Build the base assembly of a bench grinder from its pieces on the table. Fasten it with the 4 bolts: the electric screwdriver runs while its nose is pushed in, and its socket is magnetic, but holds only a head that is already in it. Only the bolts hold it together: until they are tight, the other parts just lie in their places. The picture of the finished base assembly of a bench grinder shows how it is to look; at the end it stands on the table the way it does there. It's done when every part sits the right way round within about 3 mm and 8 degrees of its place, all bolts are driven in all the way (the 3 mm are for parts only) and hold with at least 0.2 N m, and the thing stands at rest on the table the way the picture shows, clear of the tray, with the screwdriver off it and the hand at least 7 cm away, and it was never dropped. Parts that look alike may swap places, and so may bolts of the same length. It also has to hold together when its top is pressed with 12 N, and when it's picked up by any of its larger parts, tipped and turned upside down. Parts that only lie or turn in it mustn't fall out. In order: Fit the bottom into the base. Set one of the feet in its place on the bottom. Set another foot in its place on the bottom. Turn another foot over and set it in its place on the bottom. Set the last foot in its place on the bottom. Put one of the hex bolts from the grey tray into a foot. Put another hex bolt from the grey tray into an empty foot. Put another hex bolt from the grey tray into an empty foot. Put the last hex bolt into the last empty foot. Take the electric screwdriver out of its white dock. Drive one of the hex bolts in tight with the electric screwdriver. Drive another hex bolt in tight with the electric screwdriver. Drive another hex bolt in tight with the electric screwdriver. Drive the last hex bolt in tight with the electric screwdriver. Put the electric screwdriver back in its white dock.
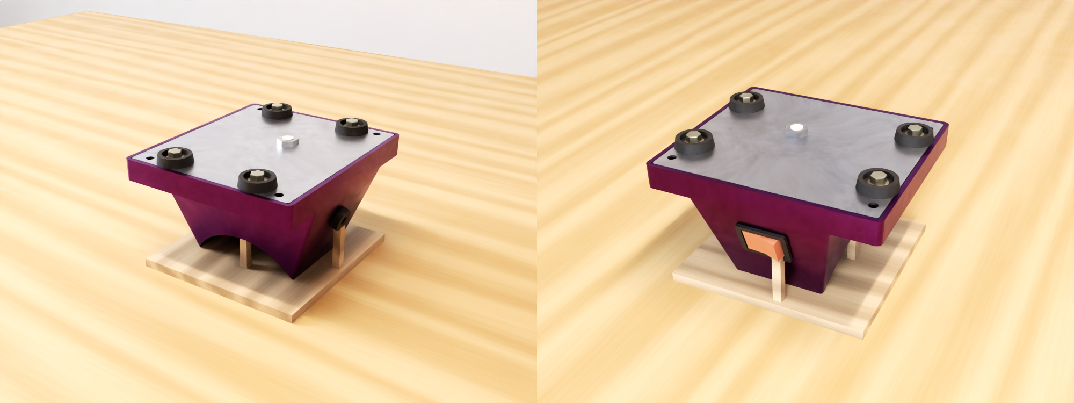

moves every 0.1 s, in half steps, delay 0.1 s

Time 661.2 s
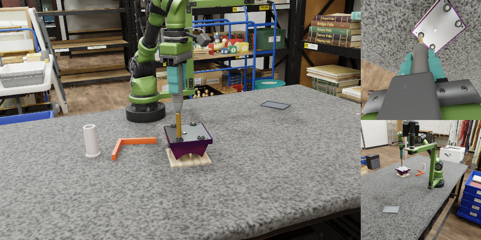C519 R495557476498600501544500590031e482500552

R500510500
hold
hold
hold
R500512500
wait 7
R500502500
R498488501
R493478503
R484480508
R484484508
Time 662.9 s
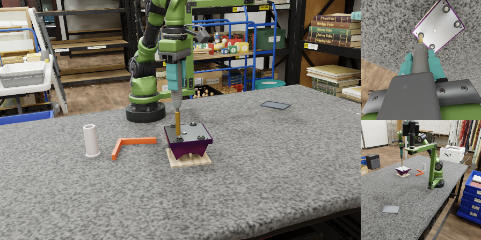C519 R494554476498600501544500590031e482500552

R490492502
hold
hold
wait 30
R501500502
R509506500
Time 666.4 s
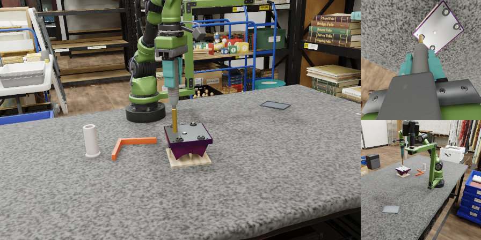C519 R492553477498600501544500590031e481499553

R517512499
R514512498
R506508499
R500504500
R500502500
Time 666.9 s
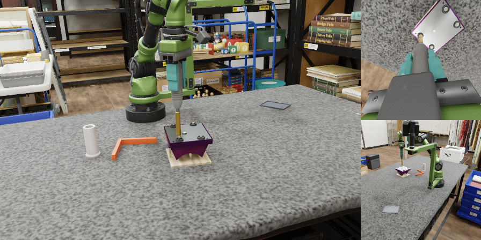C519 R494556476498600501544500590031e482500552

R501502497
R502502495
R501502493
R501502493
R498502496
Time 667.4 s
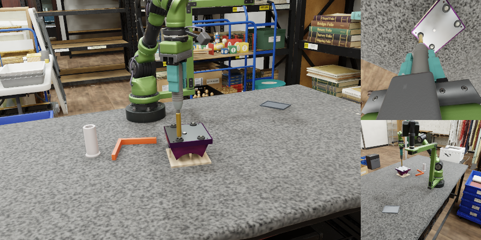C519 R495556476498600501544500590031e482501551

R498504501
hold
hold
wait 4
R500506500
R500508500
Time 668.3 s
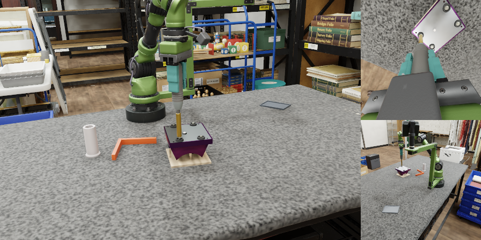C519 R495556476498600501544500590031e482501551

R500508500
R499508498
R499508498
R500508500
R500508500
hold
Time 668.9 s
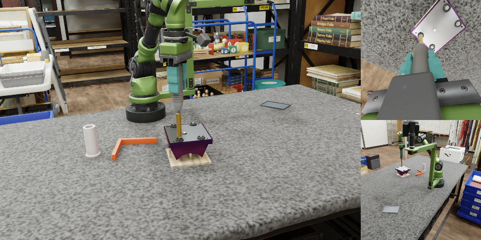C519 R495557476498600501544500590031e482501551

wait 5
R500510500
hold
hold
hold
R499510498
hold
hold
hold
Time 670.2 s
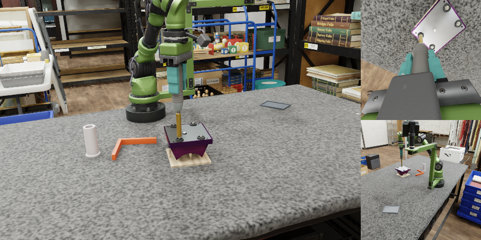C519 R495557476498600501544500590031e482501551

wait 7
R498500501
R498484501
R493478503
R486478507
R484484508
hold
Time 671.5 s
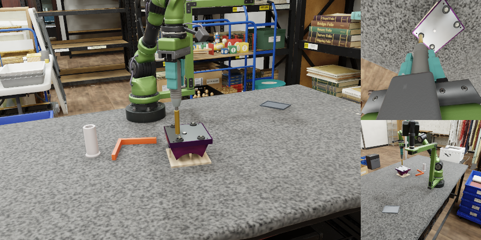C519 R493554476498600501544500590031e481499552

hold
R500498500
hold
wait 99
R506502508
R517506521
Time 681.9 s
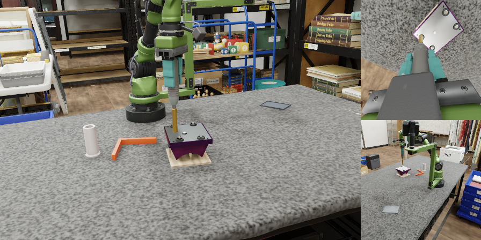C519 R492553477498600501544500590031e481499553

R517510521
R506512508
R501510502
R500508500
R502504499
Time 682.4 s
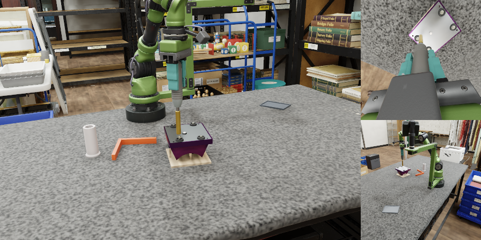C519 R494556480498600501544500590031e481497556

R501500497
R500498496
R500498496
R500498496
hold
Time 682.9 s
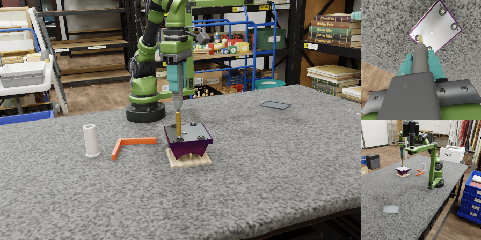C519 R494557479498600501544500590031e482498555

R499498498
R501498497
hold
R499500498
hold
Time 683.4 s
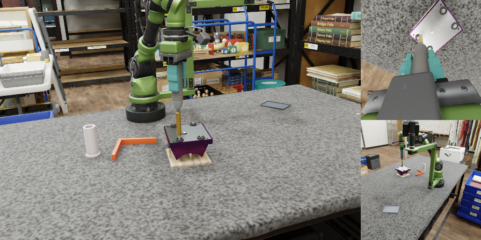C519 R494557479498600501544500590031e482498554

R500498500
hold
hold
hold
hold
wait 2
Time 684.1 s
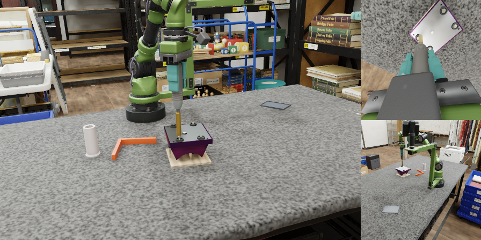C519 R494557478498600501544500590031e482498554

hold
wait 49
R502500499
R504500498
R505500497
hold
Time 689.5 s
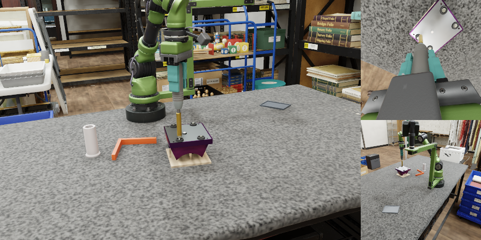C519 R495557478498600501544500590031e482499554

hold
hold
hold
hold
hold
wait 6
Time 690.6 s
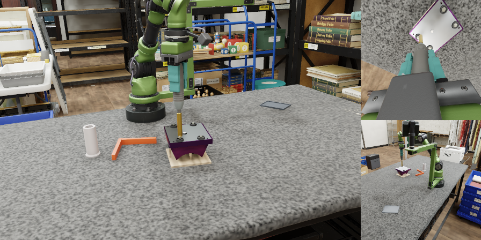C519 R495557478498600501544500590031e482499554

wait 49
R501496502
R503492501501500502500
R508488498503500505500
R510488493505500511500
R509490487504500514500
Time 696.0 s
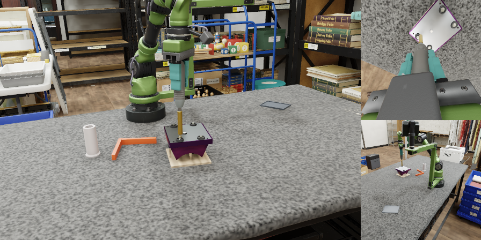C519 R496555478495600502544500590031e483500553

R506494484504500514500
R504498485506500513500
R501500488504500509500
hold
hold
